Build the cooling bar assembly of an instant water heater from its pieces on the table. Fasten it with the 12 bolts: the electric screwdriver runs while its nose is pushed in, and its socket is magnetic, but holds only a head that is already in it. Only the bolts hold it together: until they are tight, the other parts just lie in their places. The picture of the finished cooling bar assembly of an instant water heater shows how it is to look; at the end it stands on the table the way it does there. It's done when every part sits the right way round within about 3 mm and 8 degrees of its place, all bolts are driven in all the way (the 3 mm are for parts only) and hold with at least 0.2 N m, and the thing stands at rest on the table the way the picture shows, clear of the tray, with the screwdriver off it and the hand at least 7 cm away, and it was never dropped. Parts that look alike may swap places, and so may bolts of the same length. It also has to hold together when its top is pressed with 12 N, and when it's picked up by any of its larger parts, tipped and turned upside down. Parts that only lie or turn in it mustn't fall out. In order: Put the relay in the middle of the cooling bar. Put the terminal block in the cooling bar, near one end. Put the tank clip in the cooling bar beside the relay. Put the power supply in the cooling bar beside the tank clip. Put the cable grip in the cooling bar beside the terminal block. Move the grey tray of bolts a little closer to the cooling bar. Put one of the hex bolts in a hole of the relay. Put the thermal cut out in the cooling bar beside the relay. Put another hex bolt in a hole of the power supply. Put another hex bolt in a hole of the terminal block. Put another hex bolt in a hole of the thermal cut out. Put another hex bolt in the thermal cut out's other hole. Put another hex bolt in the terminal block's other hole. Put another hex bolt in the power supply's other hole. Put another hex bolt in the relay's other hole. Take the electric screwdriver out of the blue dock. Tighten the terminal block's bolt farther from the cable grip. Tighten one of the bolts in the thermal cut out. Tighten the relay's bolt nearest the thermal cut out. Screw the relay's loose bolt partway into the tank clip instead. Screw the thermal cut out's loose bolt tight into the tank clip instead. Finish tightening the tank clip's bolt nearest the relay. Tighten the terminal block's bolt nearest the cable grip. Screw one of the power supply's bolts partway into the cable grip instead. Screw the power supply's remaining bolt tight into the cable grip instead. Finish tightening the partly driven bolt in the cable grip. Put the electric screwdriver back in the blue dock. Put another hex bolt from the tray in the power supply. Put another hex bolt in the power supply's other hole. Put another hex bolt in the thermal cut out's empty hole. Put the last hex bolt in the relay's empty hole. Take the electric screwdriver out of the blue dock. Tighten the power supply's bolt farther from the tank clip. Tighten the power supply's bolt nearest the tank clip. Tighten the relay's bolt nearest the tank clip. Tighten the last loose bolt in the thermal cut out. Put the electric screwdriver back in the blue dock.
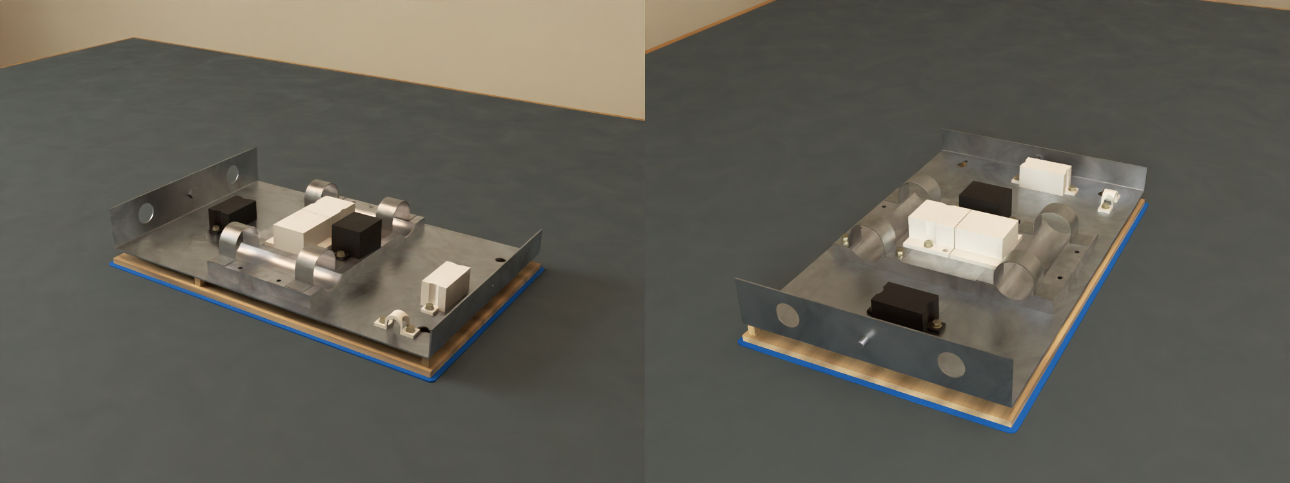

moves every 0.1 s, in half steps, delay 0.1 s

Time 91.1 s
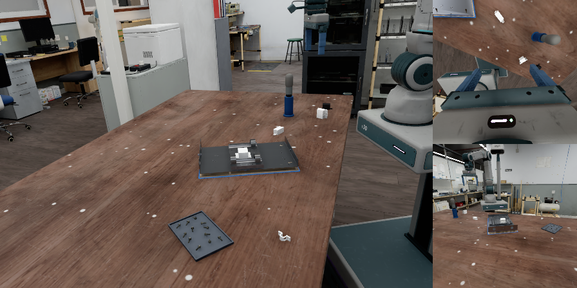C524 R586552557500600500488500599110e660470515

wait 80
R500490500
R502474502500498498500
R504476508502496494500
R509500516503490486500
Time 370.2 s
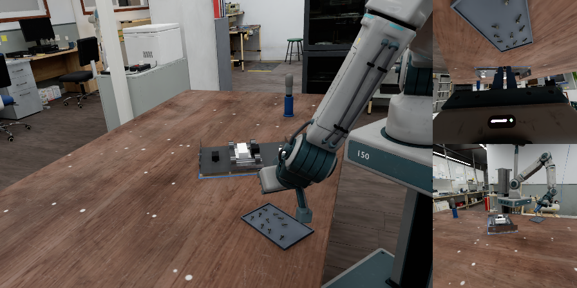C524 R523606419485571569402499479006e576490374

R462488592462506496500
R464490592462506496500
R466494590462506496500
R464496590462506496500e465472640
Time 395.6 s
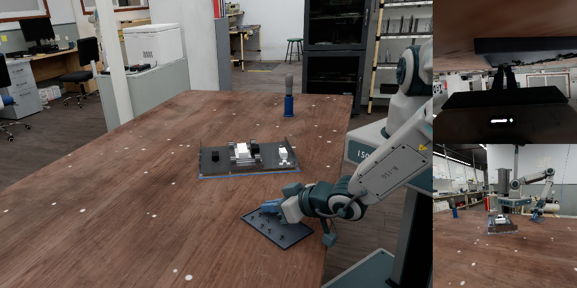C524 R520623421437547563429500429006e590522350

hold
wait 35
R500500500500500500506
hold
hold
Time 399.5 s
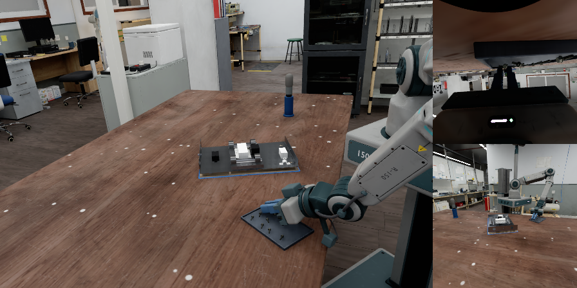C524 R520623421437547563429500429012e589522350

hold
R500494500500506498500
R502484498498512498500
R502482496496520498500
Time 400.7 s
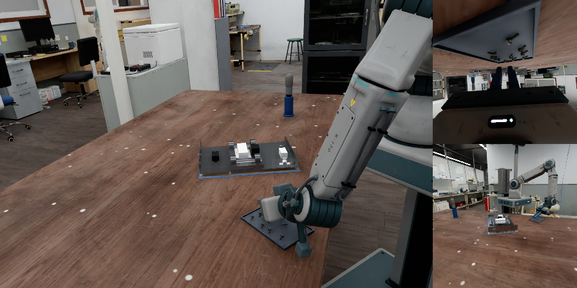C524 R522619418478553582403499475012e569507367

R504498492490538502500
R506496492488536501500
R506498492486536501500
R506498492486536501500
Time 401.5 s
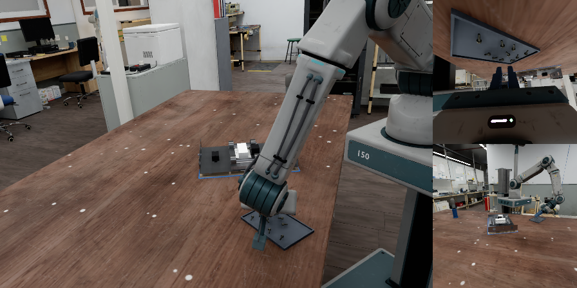C524 R524618414522565573405498530012e555504381

R506498492498538496500
R504498492500538494500
R504496492502538494500
R504498492504538492500
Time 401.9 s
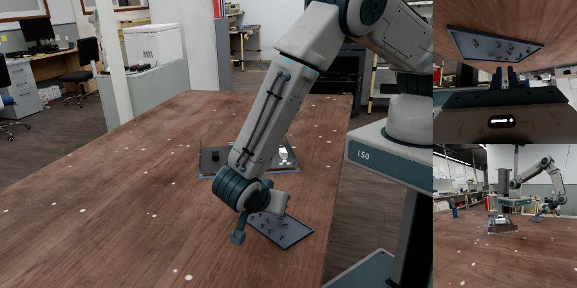C524 R525617412543565563417502555012e549506387

R506498492506536492500
R506496492508536490500
R506496492510536490500
R506496492512536489500
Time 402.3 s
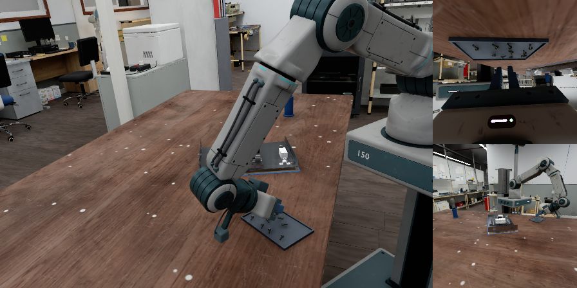C524 R526617410563559551435503576012e543512391

R508496492512536489500
R508496492510536490500
R506496490508536492500
R507498488504538494500
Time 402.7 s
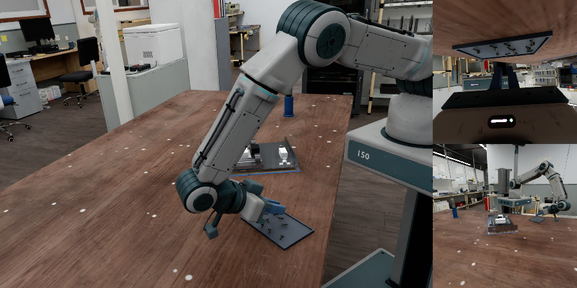C524 R527616408578550537457501590012e538519395

R509498488502538498500
R508506490500534498500
R506520492500526498500
R504528494500516498500
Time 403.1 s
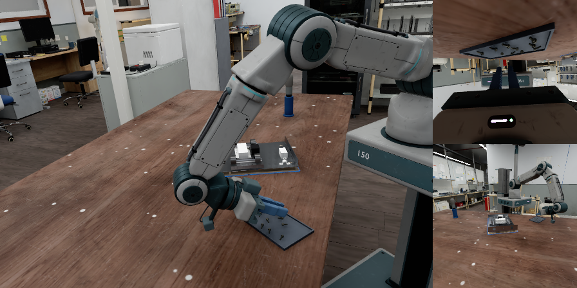C524 R529616406586548516482500598012e534520401

R502526498500508498500
R500518498
hold
hold
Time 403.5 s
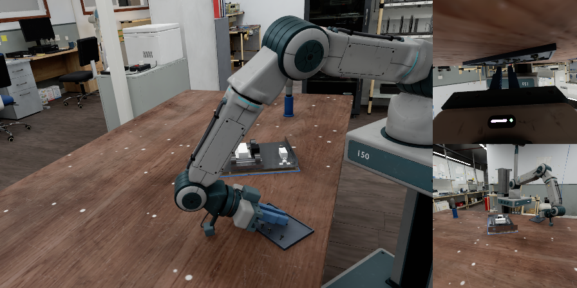C524 R529621405588546512487500599012e532525402

hold
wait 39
R500502502500498500500
R500506502500496502500
R502508500500494502500
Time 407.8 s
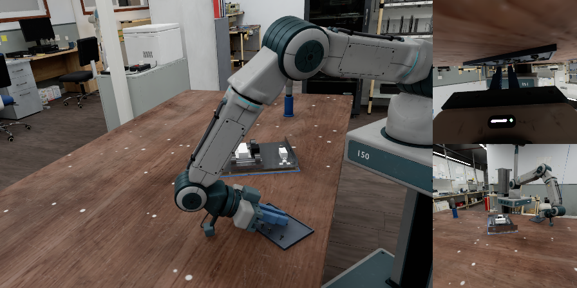C524 R529621405588547512486500599012e532525402

R502508500
R500508500
R498508500
hold
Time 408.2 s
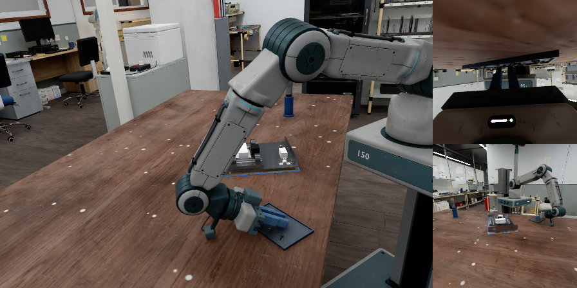C524 R529623405587547514484500599012e532526401

hold
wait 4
R500502500500500500497
hold
R500502500500500500497
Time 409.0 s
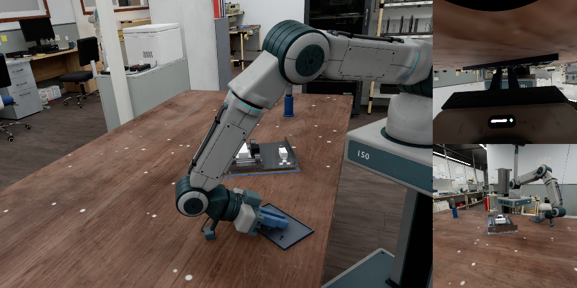C524 R529624405587547514484500599009e532527402

hold
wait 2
R500498500
R500486500
R500474500
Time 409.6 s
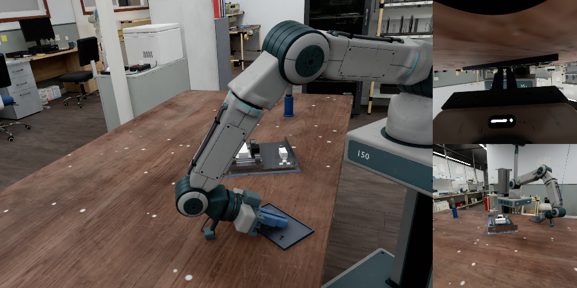C524 R529624405587547514484500599006e532527402

R500474500
R500480500
hold
hold
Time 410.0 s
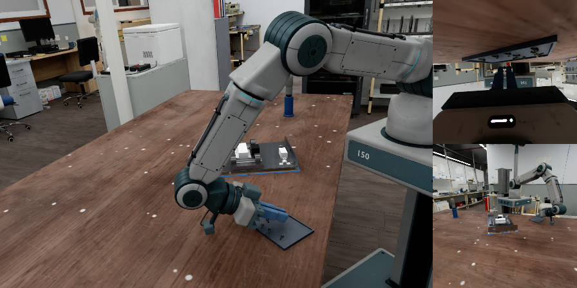C524 R529619405587547514484500599006e533523402

hold
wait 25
R500496502
R496482508498498502500
R489466519496494508500
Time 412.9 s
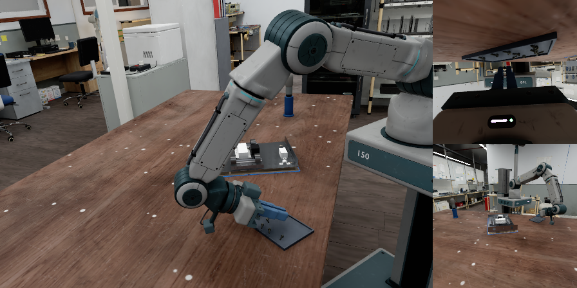C524 R529618405587547514484500599006e533522402

R480462537495486516500
R471468553491478522500
R463472560489474527500
R463472562489472527500e527440511
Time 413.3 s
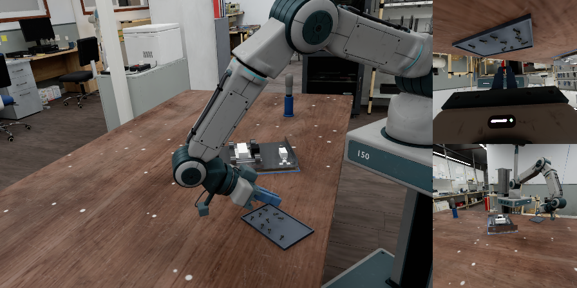C524 R525612412580557520474502597006e536512404

R469474562489472525500
R475478563485474525500
R483482565481474523500
R489486567479474521500
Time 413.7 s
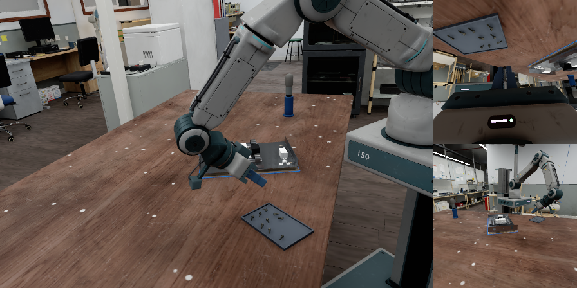C524 R518606425563573528455505589006e541499408

R497492562479474519500
R503494562477474517500
R509498562475476517500
R509498564473476517500
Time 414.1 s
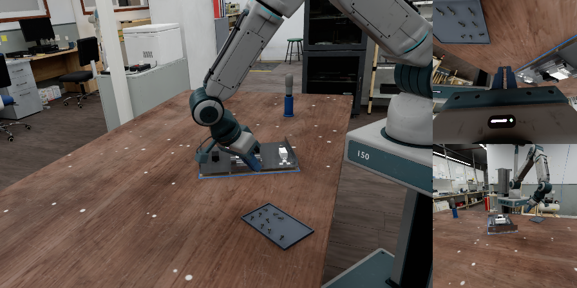C524 R517604439547585525438511578006e547488418

R509498562475476517500
R507498560475476517500
R509500560477474517500
R511500562477474519500
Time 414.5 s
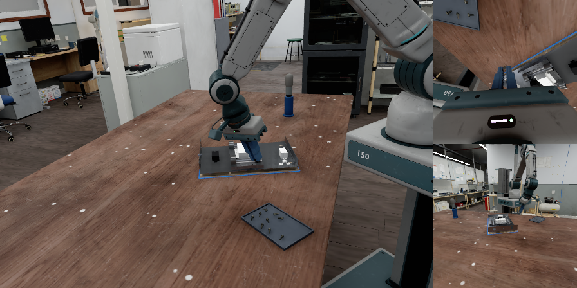C524 R519604452532594515424516563006e553479432

R511500562479474519500
R511498562481474519500
R511500562481474521500
R513502561481474521500
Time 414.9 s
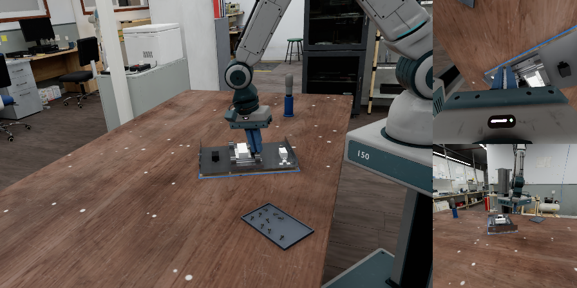C524 R521604465517599504411513544006e559474447

R519504565479472521500
R527506567479472519500
R541510572479472517500
R556516573479472513500
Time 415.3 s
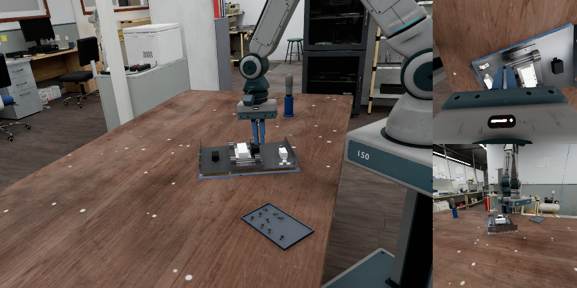C524 R525605479502600491403504524006e568473466

R566520573478476509500
R569520567478478507500
R558524549482484505500
R542528532488488503500
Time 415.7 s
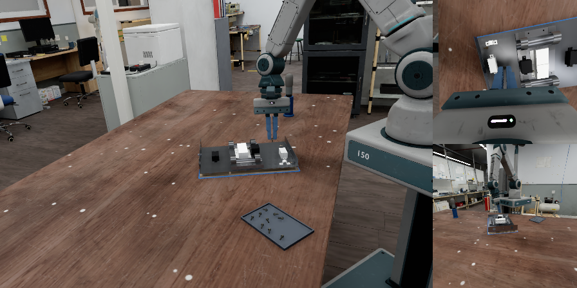C524 R538609494498597476400499506006e580477487

R525532517494492500500
R514532509496496500500
R508528504
R502524500
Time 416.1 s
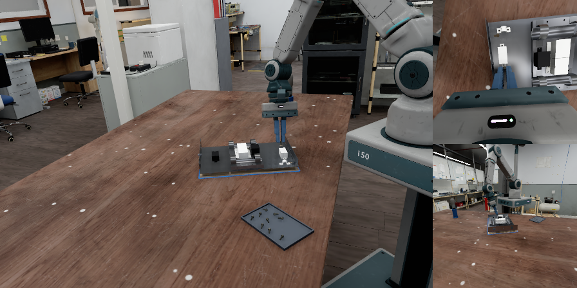C524 R544615499498595469400498500006e583482496

hold
R500504500
hold
hold
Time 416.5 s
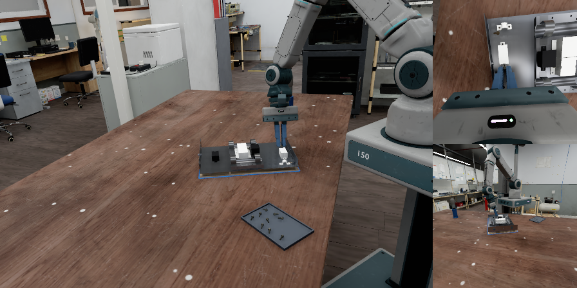C524 R545618499498595469400498500006e582485498

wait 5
R500504498
R500508496
R500510496
R500508498500498500500
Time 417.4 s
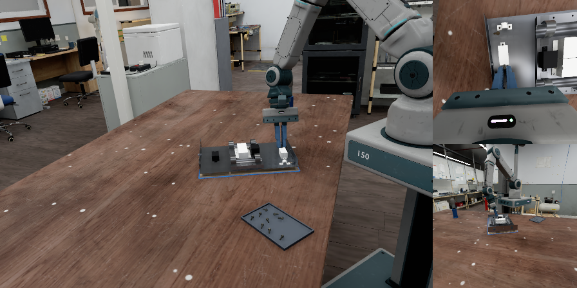C524 R545619499498595469400498500006e582485499

R500506498
hold
R500502500
hold
hold
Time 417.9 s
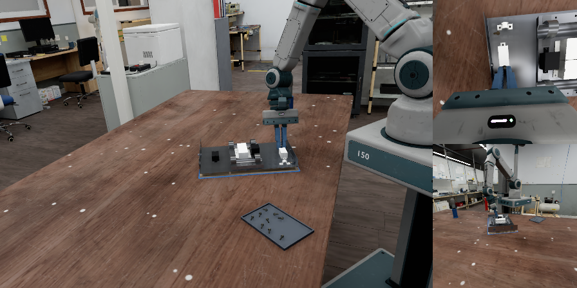C524 R545621499499595469400498499006e581486499

R498500498
R498502498
R500504500
R500504500
R500504500
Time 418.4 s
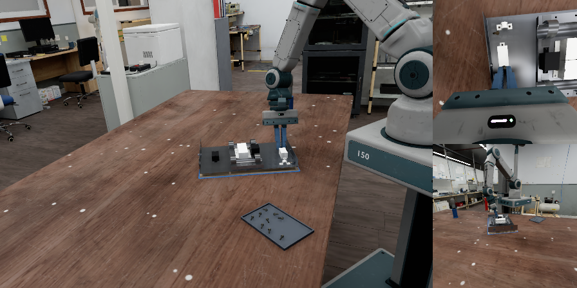C524 R544621498499595469400498499006e581486499

R500506500
hold
R500502500
hold
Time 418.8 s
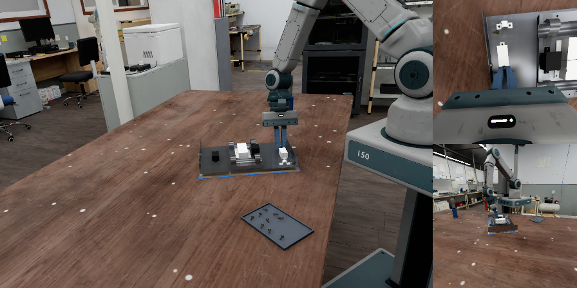C524 R544622499499595469400498499006e580487500

R500502498
R502502498
R502502500
R502502502
R502502504
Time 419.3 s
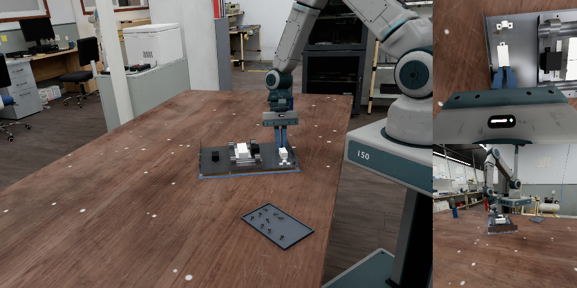C524 R545622498499595469400498499006e580487500

hold
R500502502
R498502502
R498502500
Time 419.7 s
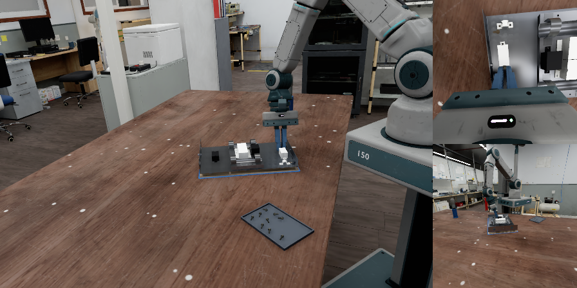C524 R545622499499595469400498499006e581487500

hold
hold
hold
R500500502
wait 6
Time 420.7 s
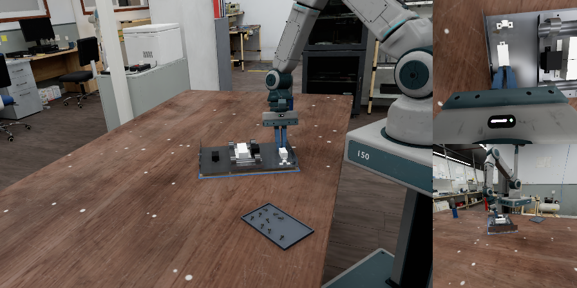C524 R545622499499595469400498499006e580487500

hold
hold
hold
hold
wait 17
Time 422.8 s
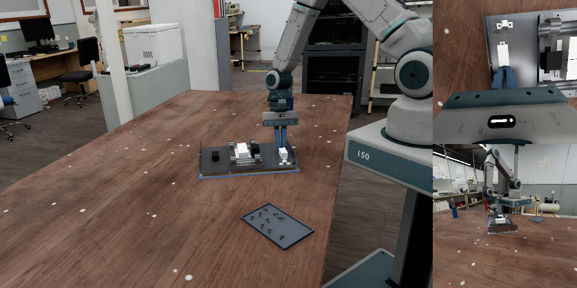C524 R545622499499595469400498499006e581487500

hold
hold
hold
hold
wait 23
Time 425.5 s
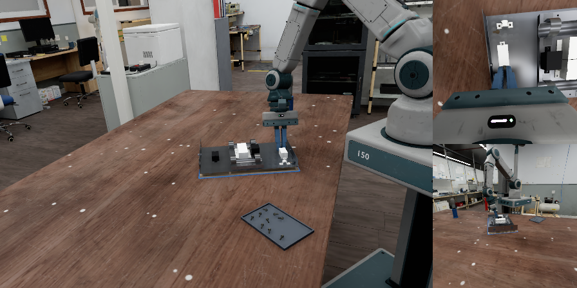C524 R545622499499595469400498499006e581487500

hold
hold
hold
hold
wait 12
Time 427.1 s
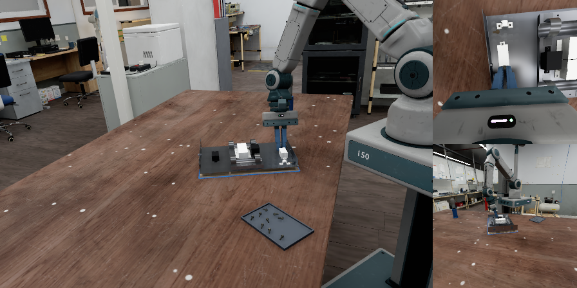C524 R545622499499595469400498499006e581487500

hold
hold
hold
hold
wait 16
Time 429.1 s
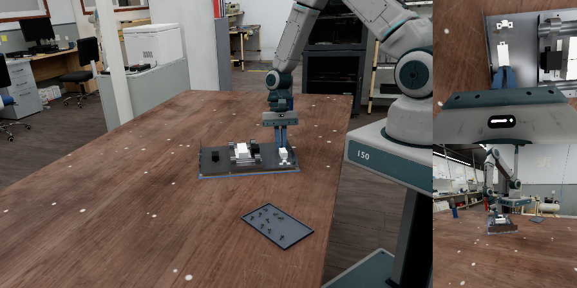C524 R545622499499595469400498499006e581487500

hold
R500498500
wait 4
R500500500
R500500500500500500506
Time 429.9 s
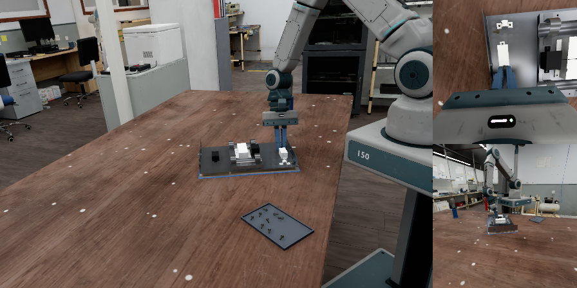C524 R545622499499595469400498499006e581487500

hold
hold
hold
R500492502
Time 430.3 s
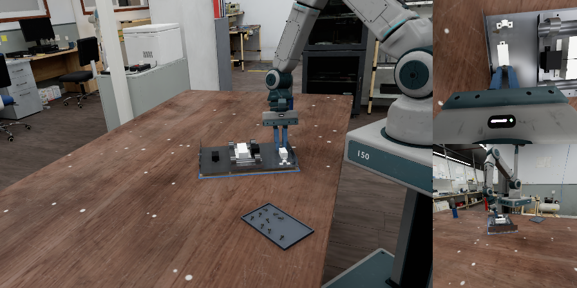C524 R545622499499595469400498499012e581487500

R498474506502500500500
R490452506506498502500
R478434503514496503500
R464428496522492505500
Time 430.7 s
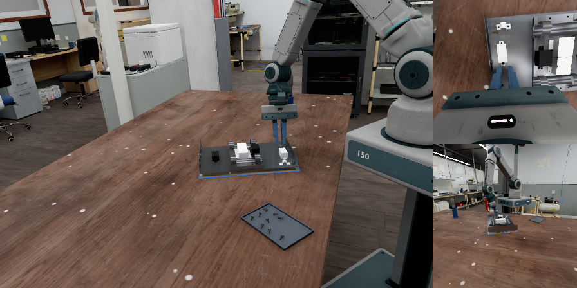C524 R543615500498596472400497498012e582483497

R449428486528490509500
R443430481532488508500
R441430483536488508500
R441430483536488506500
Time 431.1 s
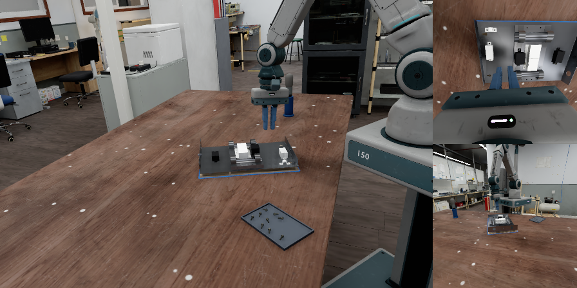C524 R533599497494600493401493489012e582471479

R441430483536488506500
R441430483536488506500
R443432483536488504500
R443436481536488504500
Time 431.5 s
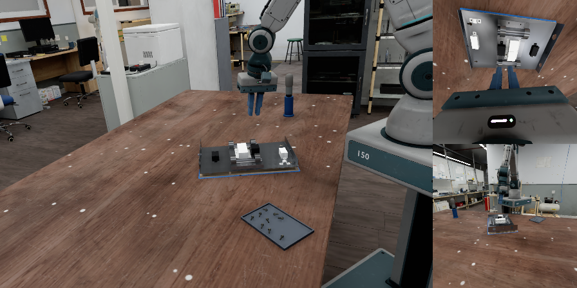C524 R520585493488597519403493479012e581463459

R443442473534486506500
R446448463534484508500
R450454452535482510500
R453462444533482512500
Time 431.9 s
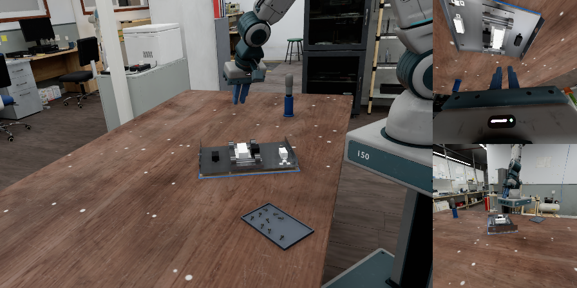C524 R509572487480589541406495466012e582461445

R457470438531480513500
R463478432529480515500
R466488426529478515500
R470496417527478515500
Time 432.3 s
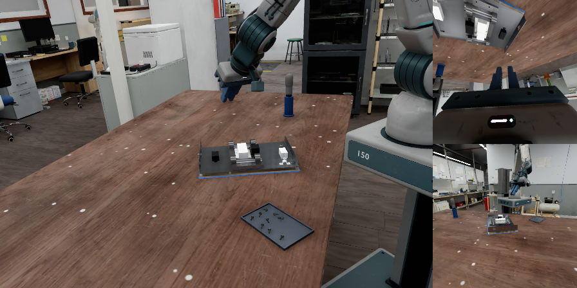C524 R500567473465576555413495452012e582460435

R474504411527478517500
R482514409527476517500
R490528406525476515500
R500544410523476513500e463532432
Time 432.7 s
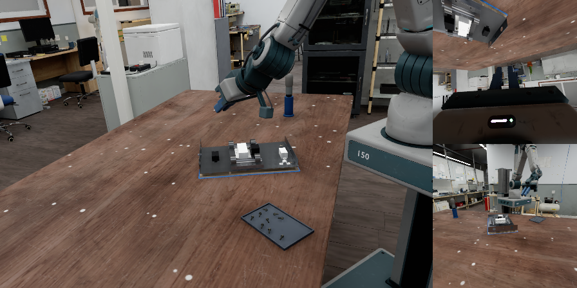C524 R495568454447559561423496437012e579462424

R514560417516476509500
R527572429512478505500
R537578444506482504500
R546582454502484502500
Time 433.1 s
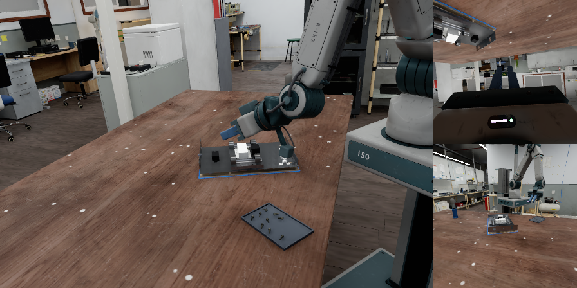C524 R499582437434549557434500425012e571470410

R552584457500484500500
R552586461500484500500
R552586459500482500500
R550582462500484502500
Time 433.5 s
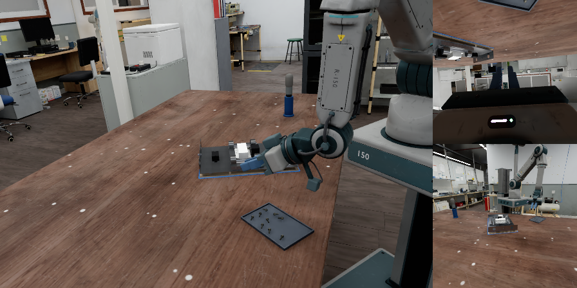C524 R510600428427548549444500417012e562482398

R544576464500486502500
R535570470500490500500
R521560481500492500500
R510546492
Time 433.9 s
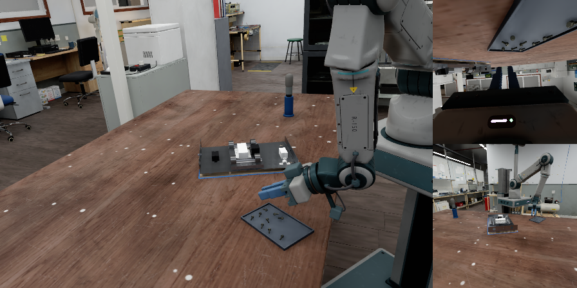C524 R519615421423547542452500412012e554499386

R502532498
R500518500
R500508500
hold
